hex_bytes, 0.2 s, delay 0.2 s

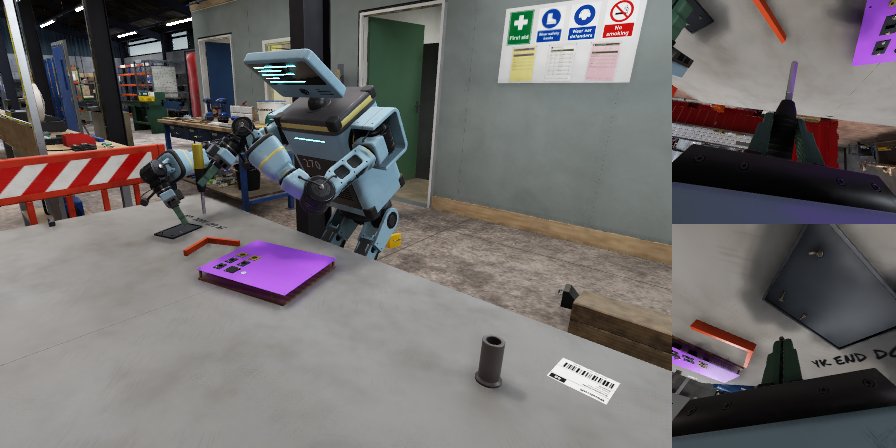R -552 471 1409, 49 86 -16, -30 33 90, 2. L -416 277 1227, -62 69 -37, 51 0 -86, 30. Base. Camera 523, 0 32 95, 100 0 0

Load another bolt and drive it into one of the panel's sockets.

8197568499217C14FDFFD87F7AF8717E77FF7DEFF3800800800
